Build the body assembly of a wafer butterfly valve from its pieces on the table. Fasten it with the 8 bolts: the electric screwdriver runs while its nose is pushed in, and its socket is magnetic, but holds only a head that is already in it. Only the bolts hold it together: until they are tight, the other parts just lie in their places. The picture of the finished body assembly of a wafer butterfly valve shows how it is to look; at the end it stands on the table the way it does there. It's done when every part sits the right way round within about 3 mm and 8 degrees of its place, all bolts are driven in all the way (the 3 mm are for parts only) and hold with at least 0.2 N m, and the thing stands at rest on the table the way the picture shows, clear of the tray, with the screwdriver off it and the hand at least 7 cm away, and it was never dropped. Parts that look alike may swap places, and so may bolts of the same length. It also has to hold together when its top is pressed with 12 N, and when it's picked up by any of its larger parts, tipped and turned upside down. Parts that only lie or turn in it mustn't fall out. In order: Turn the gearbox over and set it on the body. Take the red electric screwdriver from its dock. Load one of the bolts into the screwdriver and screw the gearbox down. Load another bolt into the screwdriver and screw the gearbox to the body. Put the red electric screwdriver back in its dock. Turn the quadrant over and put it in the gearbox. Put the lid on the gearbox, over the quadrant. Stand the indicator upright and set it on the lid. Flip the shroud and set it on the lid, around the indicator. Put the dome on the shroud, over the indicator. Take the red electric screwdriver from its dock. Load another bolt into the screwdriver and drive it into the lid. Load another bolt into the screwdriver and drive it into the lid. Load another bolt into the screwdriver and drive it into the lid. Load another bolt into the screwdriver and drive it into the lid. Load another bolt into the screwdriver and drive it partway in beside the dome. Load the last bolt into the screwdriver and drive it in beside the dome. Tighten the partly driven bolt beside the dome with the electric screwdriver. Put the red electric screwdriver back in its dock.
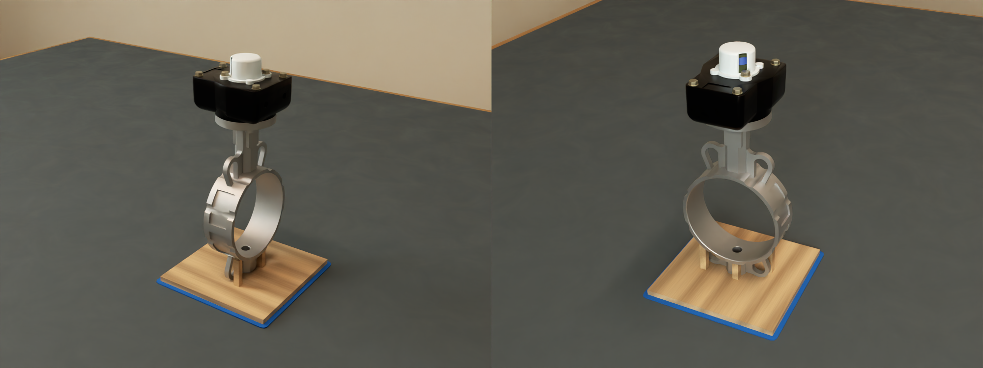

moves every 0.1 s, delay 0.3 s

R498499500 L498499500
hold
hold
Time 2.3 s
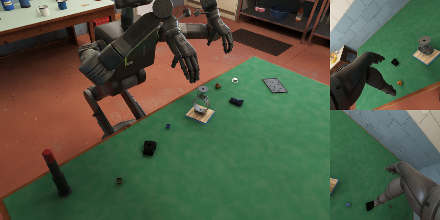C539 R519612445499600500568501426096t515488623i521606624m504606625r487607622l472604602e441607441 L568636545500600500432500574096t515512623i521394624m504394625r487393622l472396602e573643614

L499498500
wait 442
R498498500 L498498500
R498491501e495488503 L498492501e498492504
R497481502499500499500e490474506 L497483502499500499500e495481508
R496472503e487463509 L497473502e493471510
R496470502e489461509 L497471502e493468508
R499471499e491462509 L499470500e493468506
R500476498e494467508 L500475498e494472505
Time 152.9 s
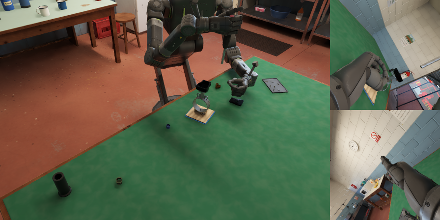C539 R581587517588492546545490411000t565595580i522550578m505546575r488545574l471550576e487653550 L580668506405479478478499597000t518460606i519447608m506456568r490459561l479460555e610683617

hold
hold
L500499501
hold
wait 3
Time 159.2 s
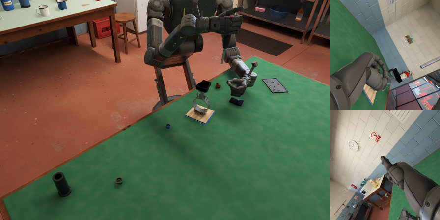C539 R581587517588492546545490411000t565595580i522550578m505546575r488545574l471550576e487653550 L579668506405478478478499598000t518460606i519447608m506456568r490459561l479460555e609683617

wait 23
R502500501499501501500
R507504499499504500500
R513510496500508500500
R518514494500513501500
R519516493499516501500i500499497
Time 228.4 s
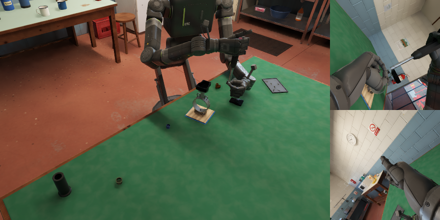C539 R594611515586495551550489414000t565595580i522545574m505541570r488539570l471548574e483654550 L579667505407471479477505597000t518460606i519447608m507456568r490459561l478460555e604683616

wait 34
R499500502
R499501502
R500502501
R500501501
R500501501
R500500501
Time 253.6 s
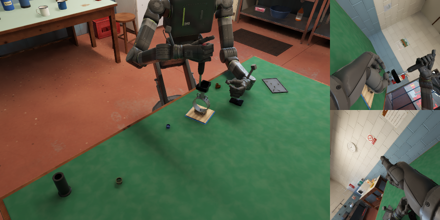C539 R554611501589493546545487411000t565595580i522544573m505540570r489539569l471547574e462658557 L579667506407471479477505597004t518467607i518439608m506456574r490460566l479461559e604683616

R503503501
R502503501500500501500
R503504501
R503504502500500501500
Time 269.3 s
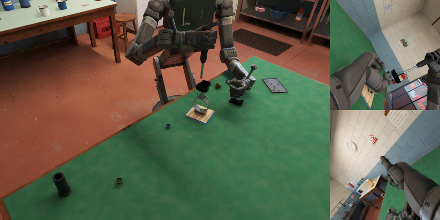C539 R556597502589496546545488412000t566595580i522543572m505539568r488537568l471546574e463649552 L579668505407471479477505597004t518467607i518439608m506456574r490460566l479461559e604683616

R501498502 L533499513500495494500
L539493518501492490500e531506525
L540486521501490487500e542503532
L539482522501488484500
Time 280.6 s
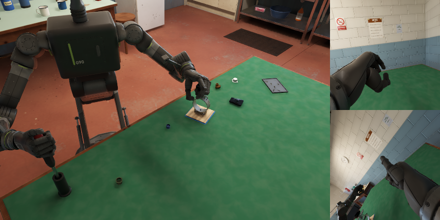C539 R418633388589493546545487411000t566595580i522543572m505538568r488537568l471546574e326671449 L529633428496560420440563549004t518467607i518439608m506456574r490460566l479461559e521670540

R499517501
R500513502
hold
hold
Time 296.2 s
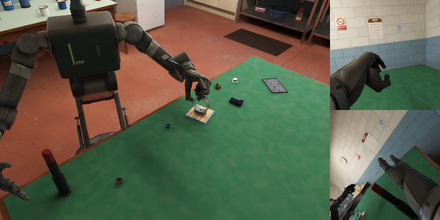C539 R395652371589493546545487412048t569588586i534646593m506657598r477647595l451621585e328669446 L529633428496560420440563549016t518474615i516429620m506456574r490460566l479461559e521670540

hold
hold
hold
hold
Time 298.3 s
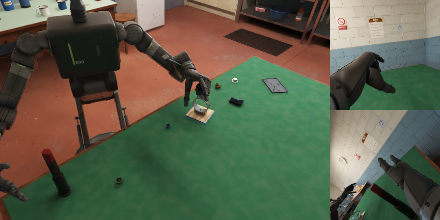C539 R394652369589493546545488412048t569588586i534646593m506657598r477647595l451621585e329668445 L531633429497560420438562548057t515503625i515405626m506456574r490460566l479461559e521670541

R479485502489518515500 L536499530503486509500t500487500i500512500
R481485507488520516500 L535503533503486509500i500512500
R483484508487520517500 L534506534503486509500t500491500i500505500
R486484509487520517500 L533509536503486508500t500491500i500505500
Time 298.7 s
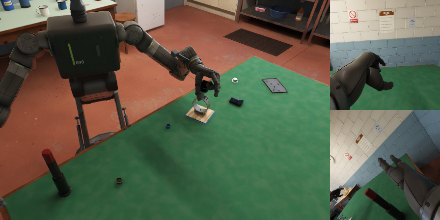C539 R386649365594509532533484407048t569588586i534646593m506657598r477647595l451621585e322665446 L543632437502562421426554540035t515489625i515421625m506456574r490460566l479461559e521669544

R487485509488520517500 L530511536504487508500t500499499i500505499
R490487509489518515500 L525512533504489507500t501487497i502518496m500500498r500500498l500500498
R492489508490515512500e465461514 L519512529503490506500t503474491i505530489m500500497r500500497l500500497
R494491508491513511500e478474511 L517512527503491505500t504466487i506533485m500500497r500500497
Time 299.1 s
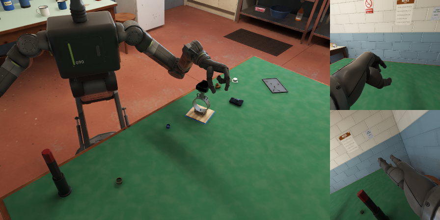C539 R380644367594535500511472405048t569588586i534646593m506657598r477647595l451621585e305661456 L557635452509565425413543526019t515477625i515429625m506456574r490460566l479461559e520670549

R494490508491513512500e494500511 L517513529503491505500t499507503i497486504m500500502r500500502l500500502
R492489508490515513500 L518515533503490506500r500500502l500500502
R489489507490517513500 L518519537503489507500t500513504r500500502
R488489507490517513500 L518521540504489507500r500500501l500500501e486506517
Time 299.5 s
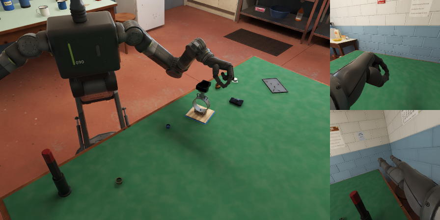C539 R376641369585548478498461408048t569588586i534646593m506657598r477647595l451621585e291647463 L564640463513569429408535517000t516461620i520452619m506456572r490460563l479461557e516672554

R490489507491514512500 L516522542504489506500
R491490506493512510500 L515522543504488506500
R492493504495509508500 L512522543504488506500
R494495503496507506500 L510522542504489506500
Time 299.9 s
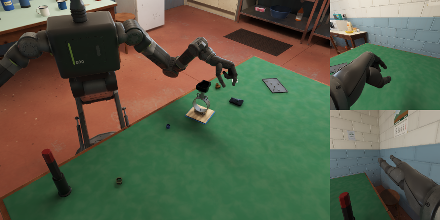C539 R371636372566557451486445417048t569588586i534646593m506657598r477647595l451621585e294657467 L572648480517573434403525503014t515474624i516432626m506456575r490460566l479461559e511674560

R496497502 L508523544504489506500
L507524545504489506500e480504517
L505524545504489506500
L504524545504489506500
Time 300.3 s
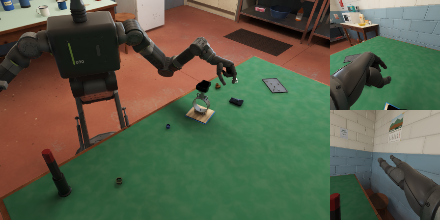C539 R368634373553559439483438424048t569588586i534646593m506657598r477647595l451621585e297661468 L577658498520578441402516488015t515474624i516432626m506456575r490460566l479461560e503677566

L502523544504489505500
L501522545504489505500
L499521545504490505500
L498521545504490505500e480500514
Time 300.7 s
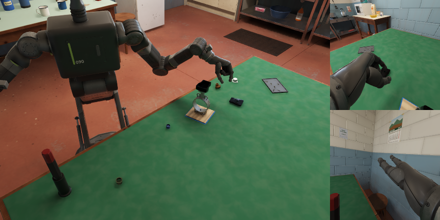C539 R367634374553559439483438424048t569588586i534646593m506657598r477647595l451621585e297662468 L579668518522583448404509474015t515474624i516432626m506456575r490460566l479461560e495679572

L497521545504490505500
L496520546504489505500
L494518543504490504500
L494517539503491504500
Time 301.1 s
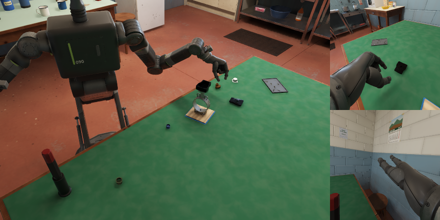C539 R367634374553559439483438424048t569588586i534646593m506657598r477647595l451621585e297661468 L578676534523586455408505462015t515474624i516432626m506456575r490460566l479461560e486680577

L496517531503492503500
L498517521502494502500
L500516509502497501500
L502515500
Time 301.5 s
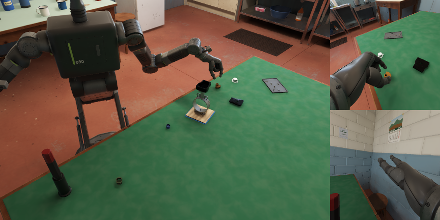C539 R367634374553559439483438424048t569588586i534646593m506657598r477647595l451621585e297661468 L576685554523590462414501448015t515474624i516432626m506456575r490460566l479461560e478680581

L502511496
hold
hold
hold
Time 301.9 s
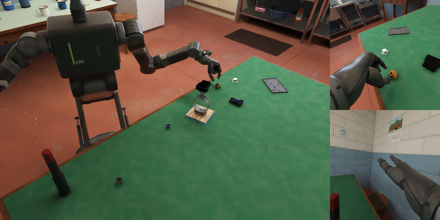C539 R367634374553559439483438424048t569588586i534646593m506657598r477647595l451621585e297661468 L576692558524591465417500445015t515474624i516432626m506456575r490460566l479461560e475682580

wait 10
L502504498
L505511496e501500500
L505515495500500501500
L504512495
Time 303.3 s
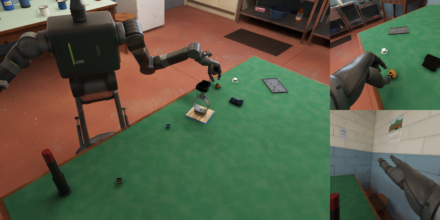C539 R367634374553559439483438424048t569588586i534646593m506657598r477647595l451621585e297662468 L576692558524591465417501445015t515474624i516432626m506456575r490460566l479461560e474682580

L502508496
L501505497
L501503498
hold
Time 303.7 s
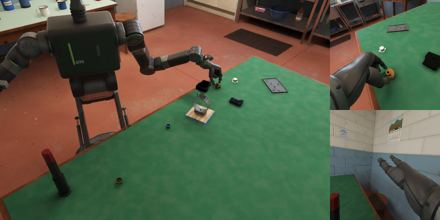C539 R368634374553559439483438424048t569588586i534646593m506657598r477647595l451621585e297662468 L577697556523591465416500445015t515474624i516432626m506456575r490460566l479461560e475682579

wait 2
Lt500495500i500505500
hold
Lt500495500i500505500
Lt500496500i500506500
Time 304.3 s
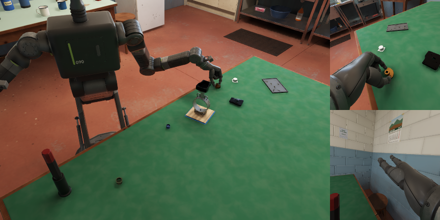C539 R367634374553559439483438424048t569588586i534646593m506657598r477647595l451621585e297662468 L578699556523591465417500445015t515474624i516432626m506456575r490460566l479461560e475683578

Lt499496500i500506500
Lt499496500i500504500
Lt500498499i501505498
Lt501493498i502510497m500500498r500500498l500500498
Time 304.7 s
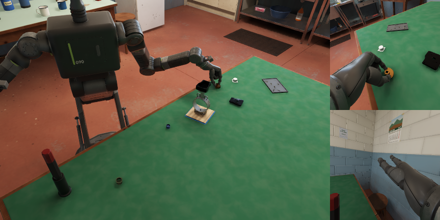C539 R367634374553559439483438424048t569588586i534646593m506657598r477647595l451621585e297662468 L578699556523591465417500445007t515469624i516438626m506456575r490460566l479461560e474683578

Lt502487496i503515495m500500497r500500497l501500497
Lt502485495i502514495
Lt502484495i502514495m500500497r500500497l501499497
Lm500500497r500500497
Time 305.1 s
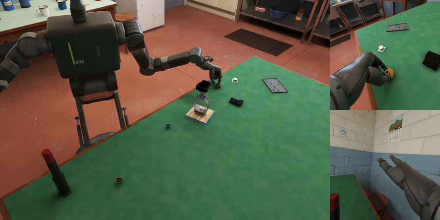C539 R367634374553559439483438424048t569588586i534646593m506657598r477647595l451621585e297662468 L578698556523591465417500445005t515468624i516440626m506456574r490460566l479461559e475683578

Li502515495m500500497l500500498
Lm500500497r500500497l500500498
L500495499m500500497l500500498
L500488499m500500497r500499497l500499498
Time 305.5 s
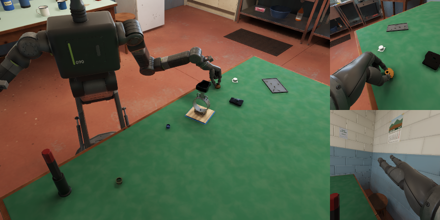C539 R367634374553559439483438424048t569588586i534646593m506657598r477647595l451621585e297662468 L578699556523591465417500445004t515467624i516441626m507456570r490460562l479460556e475683578

L500480500m500500497l500499498
L500474500m500500497r500499498
L500471499m500500497
L501470499m500499498r499499499l500499499
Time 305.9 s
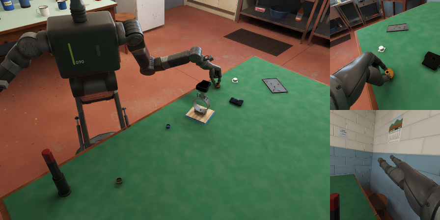C539 R368634374553559439483438424048t569588586i534646593m506657598r477647595l451621585e297662468 L578697556523591465417500445004t515467624i516441626m507456567r490460559l479460553e475683578

L501473499
L501478499r500499499
L500486499r500499499
L500493499
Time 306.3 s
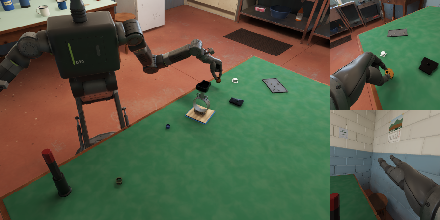C539 R367634374553559439483438424048t569588586i534646593m506657598r477647595l451621585e297662468 L578686556523591465417500445004t515467624i516441626m507456563r490459557l479459552e480680580

Lr500499499
L500499499
hold
hold
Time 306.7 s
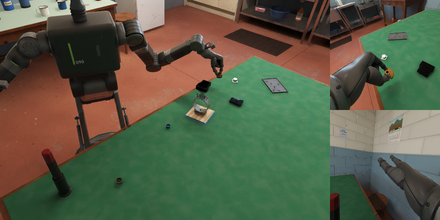C539 R368634374553559439483438424048t569588586i534646593m506657598r477647595l451621585e297662468 L578680556523591465417500445004t515467624i516441626m507455563r490458556l478458551e483679581

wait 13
Lt503485495
hold
hold
B499504504
Lt501486496 B497514511
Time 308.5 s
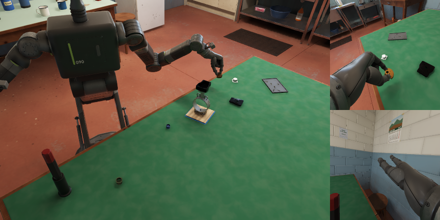C539 R368634374553559439483438424048t569588586i534646593m506657598r477647595l451621585e297662468 L578680556523591465417500445004t516467624i516441626m507455563r490457556l478458551e483679581

R502499500500501501500 B494526521
B491536529
Lt501485495 B489545537
B487553543
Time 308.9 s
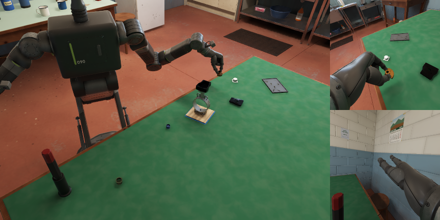C539 R373634374554559441484438423048t569588586i534646593m506657598r477647595l451621585e300662468 L579679561524591466418501443004t516467624i516441626m507455563r490457556l478458551e484679584

B485558548
B483562551
B483562551
B484561551
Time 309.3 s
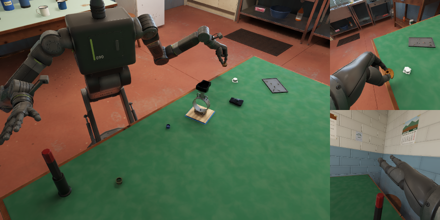C539 R409634384560560447493438422048t569588586i534646593m506657598r477647595l451621585e323662467 L593680593528591469425500434004t516467624i516441626m507455563r490457556l478458551e494679602

Lt500485495 B485558549
B486554544
B488546537
B491537531
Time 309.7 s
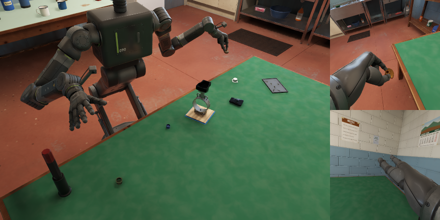C539 R454633403567560457505437422048t569588586i534646593m506657598r477647595l451621585e356662471 L603680638532591473436500423004t516467624i516441626m507455563r490457556l478458551e503679631

R498501496 B494526522
Lt502486496 B496516513
hold
hold
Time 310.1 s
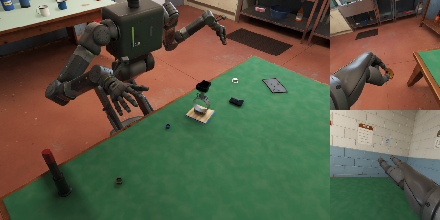C539 R483633420572560464514437423048t569588586i534646593m506657598r477647595l451621585e380662478 L605680669535591477445500417004t515467624i516441626m507455563r490457556l478458551e508679653

Lt502485495
hold
hold
hold
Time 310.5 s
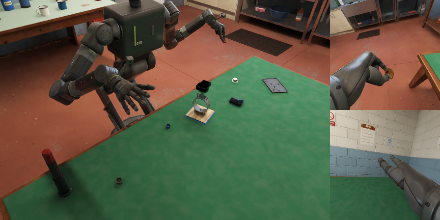C539 R486634421572560465514438423048t569588586i534646593m506657598r477647595l451621585e384662479 L605680672535591477446500416004t515467624i516441626m507455563r490457556l478458551e508679658

hold
hold
hold
hold
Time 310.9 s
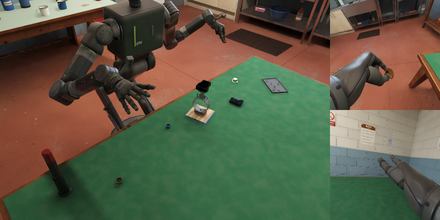C539 R486633421572560465515437423048t569588586i534646593m506657598r477647595l451621585e384662479 L605680673535591477446500416004t515467624i516441626m507455563r490457556l478458551e508679658

hold
Rt500499501i499499501r500501498l500501498
Rt508484509i495492510m499486514r500499501
Rt501456527i488480520m498442529r504462524l502488510
Rt475426537i486470524m499401507r509415515l514449517
Rt445422529i488471520m501406464r512400474l525423493
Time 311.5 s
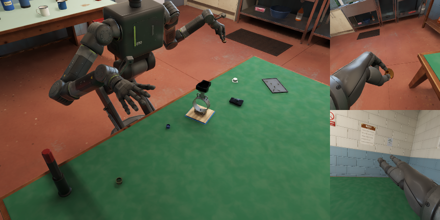C539 R486633421572560465515438423049t569587587i534645594m506657598r477646596l452621586e384662479 L605680673535591477446500416004t515467624i516441626m507455563r490457556l478458551e508679658

Rt447441512i492478512m502445452r509433450l523434464
Rt470467499
Rt487486496l507496478
Rt494495498m500500495r500500494l501500492
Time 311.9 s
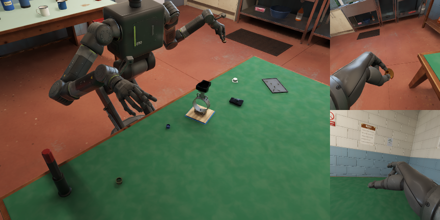C539 R486634421572560465515438423057t538509627i518614620m505549596r489548597l465551594e384662479 L605680673535591477446500416004t515467624i516441626m507455563r490457556l478458551e508679658

Rr500501495
hold
Rl500500499
hold
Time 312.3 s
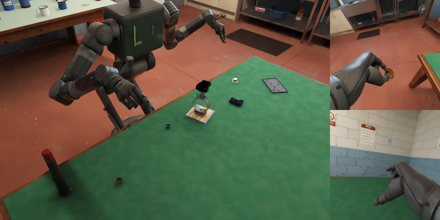C539 R486633421572560465515438423071t516488623i515604624m506544576r490540569l479539561e384662479 L605680673535591477446500416004t515467624i516441626m507455563r490457556l478458551e508679658

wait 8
R501500500t500509502i500497501 L501497499
R504499504500499501500t500514501i500491501 L501489499
R508498508500498501500t500515499i500488501 L502482498503501500500
R512497511500497502500t500512494i500488498 L508488496510503500500
R514496514500496502500t500511488i500489491 L513499493517505500500
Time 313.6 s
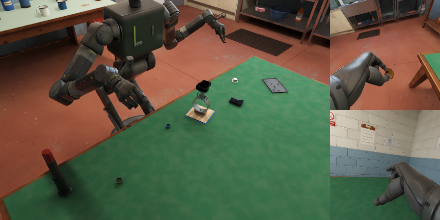C539 R486633421572560465515438423069t515490623i515604624m506544575r490540566l479539560e384662479 L605680673535591477446500416004t515467624i516441626m507455563r490457556l478458551e508678658

R517495517500495503500t501511485i500488484 L517506489522507500500
R519495519501494504500t501510488i501489485 L518506487524509500500
R520495520501493504500t501512493i501490491 L517504485524509500500
R520494521501492504500t501510497i501490497 L516502483523509499500
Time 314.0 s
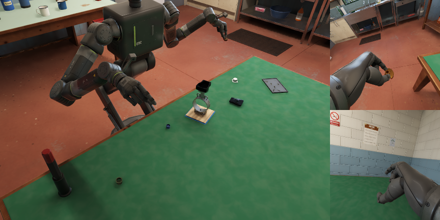C539 R490632426572561468519438424042t515508619i515587623m506544575r490540566l479539560e386661477 L608676672534593487443510419004t515467624i516441626m507455563r490457556l478458551e511676661

R521494521501492505500t501505499i501494499 L515500479523510498500e505493507
R521494521500492505500t500501500i501495500 L515498477523510498500
R521494521500492505500t500499500i501496500 L514496476522510498500
R521494522501491505500i500497500 L514494475521510498500
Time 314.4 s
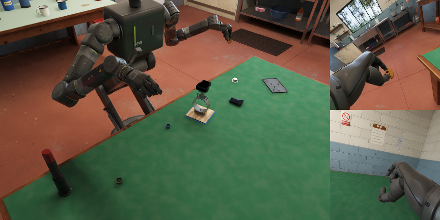C539 R497631434571565474528439425024t516520607i516575608m506544575r490540566l479539560e391659472 L614678668534593511435532431004t515467624i516441626m507455563r490457556l478458551e512674663

R521494521501491505500t500503500 L512493473521510498500
R521494521501491505500t500501500 L511492471521510497500e514492505
R521494521500491505500t500504499i501495498m500500498r500500499l500500499 L510491469520510497500
R520494521500490505500t501508497i502490496m500500497r500500497l500500497 L509491469519509497500
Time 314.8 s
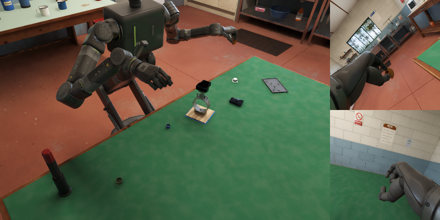C539 R506628444569571483542442430017t517523606i518567608m506544575r490540566l479539560e399656467 L621677659540584538427554458004t515467624i516441626m507455563r490457556l478458551e516672665

R520495520501490506500t501511496i502489495m500500497l501500497 L507490467519509496500
R520495520501490506500t500500501i499504502m500500502r500500501l500500501 L506489466519510496500e517492501
R520494520501490506500m500500502l500500502 L505487465519510496500
R520494520500491505500 L504487465518509495500
